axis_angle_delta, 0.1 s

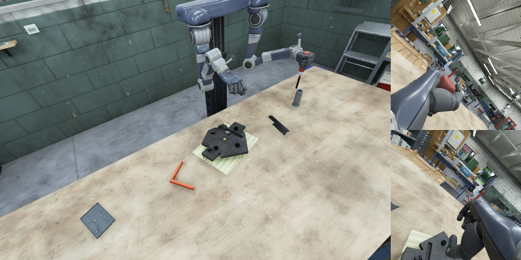R 442 -228 278, 33 0 -95, 94 8 33, 21, tips 17 22 107, 17 71 108, 6 44 74, -10 40 66, -21 40 60. L 468 173 341, 27 -96 8, -95 -27 -12, 0, tips 35 -63 104, 20 -35 73, 5 -36 75, -9 -29 69, -20 -28 68. Base. Camera 1068 -764 829, -67 29 -68, 50 86 -12

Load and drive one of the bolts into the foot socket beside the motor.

right position: 0.0 0.0 0.0; gripper: 2.1; thumb: 0.0 0.0 0.0; middle: 0.0 0.0 0.0; ring: 0.0 0.0 0.0; little: 0.0 0.0 -0.1
left position: -1.1 -4.3 0.7; rotation: 0.53 -0.23 -0.82 0.6; gripper: 0.1; thumb: -0.3 -1.2 -0.8; index: 0.1 -0.7 -2.2; middle: 0.0 -0.8 -2.4; ring: -0.1 -1.2 -2.4; little: -0.2 -1.0 -2.3
base: 0.0 0.0 0.0
